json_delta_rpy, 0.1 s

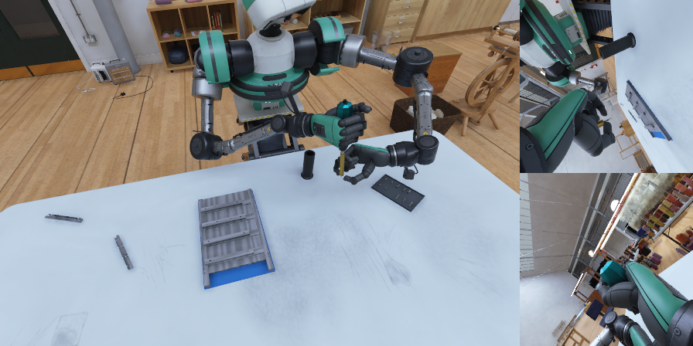R 530 118 381, 12 97 21, 97 -16 19, 0, tips 36 65 102, 20 36 71, 5 34 71, -9 29 68, -20 28 67. L 529 78 180, 30 -89 -35, 95 29 7, 5, tips 18 -33 106, 18 -62 108, 6 -44 72, -10 -40 65, -22 -39 59. Base. Camera 956 -221 694, -70 12 -71, 21 98 -5

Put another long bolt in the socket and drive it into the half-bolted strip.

{"right": {"position": {"x": 0.0, "y": -0.2, "z": 0.4}}, "left": {"position": {"x": -1.1, "y": 3.0, "z": -0.6}, "grip": 0.06, "ring": {"ring_x": 0.0, "ring_y": 0.2, "ring_z": 1.1}}}
